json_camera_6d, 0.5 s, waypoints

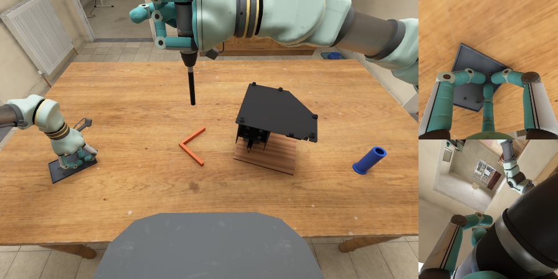R -112 -181 289, -100 1 0, 1 77 -64, 1, tips 0 0 136, -6 -2 84, 12 -15 82. L -457 76 718, 1 64 77, 100 -5 4, 13, tips 0 14 133, 13 -7 132, -13 -7 133. Base. Camera 614, 0 -63 -77
{"right": {"position": [-0.112, -0.181, 0.289], "rotation": [0.006, 0.636, 0.772, 0.006, 0.772, -0.636], "gripper": 0.001, "thumb": [0.000, 0.000, 0.136], "index": [-0.006, -0.002, 0.084], "middle": [0.012, -0.015, 0.082]}, "left": {"position": [-0.457, 0.076, 0.718], "rotation": [-0.062, -0.769, 0.637, 0.998, -0.051, 0.035], "gripper": 0.013, "thumb": [0.000, 0.014, 0.133], "index": [0.013, -0.007, 0.132], "middle": [-0.013, -0.007, 0.133]}, "base": [0.000, 0.000, 0.000]}

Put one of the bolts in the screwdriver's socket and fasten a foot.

{"right": {"position": [-0.112, -0.181, 0.290], "rotation": [0.012, 0.636, 0.772, 0.006, 0.772, -0.636], "gripper": 0.000, "thumb": [0.000, 0.000, 0.136], "index": [-0.003, 0.000, 0.024], "middle": [-0.020, 0.002, 0.021]}, "left": {"position": [-0.457, 0.080, 0.724], "rotation": [-0.062, -0.769, 0.636, 0.998, -0.051, 0.035], "gripper": 0.013, "thumb": [0.000, 0.014, 0.133], "index": [0.013, -0.007, 0.133], "middle": [-0.012, -0.007, 0.133]}, "base": [0.000, 0.000, 0.000]}
